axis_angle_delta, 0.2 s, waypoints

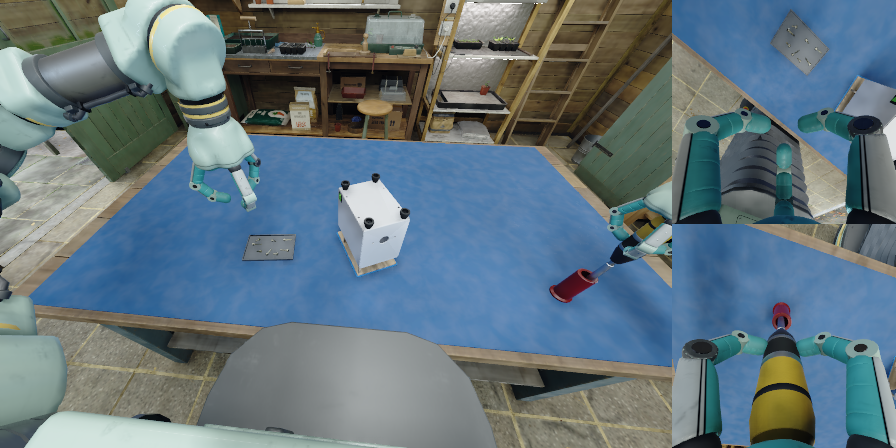R 438 -549 198, -4 2 -100, 26 96 1, 31, tips 0 -28 134, 21 11 133, -17 9 131. L 421 212 280, 0 0 -100, 96 -27 0, 34, tips 0 25 132, 21 -12 133, -21 -12 132. Base. Head 5 47. Camera 105 5 568, 68 6 -73, 9 -100 0

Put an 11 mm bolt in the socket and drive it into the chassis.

right position: 0.0 0.1 3.7; rotation: -0.04 0.94 0.33 0.2; gripper: 1.6; thumb: 0.0 1.4 -0.9; index: -2.1 -1.1 -1.5; middle: 1.8 -0.9 -1.2
left position: 0.0 0.0 0.0; gripper: 3.4; thumb: 0.0 0.1 0.0; index: 0.0 0.0 0.0; middle: 0.0 0.0 0.0
base: 0.0 0.0 0.0
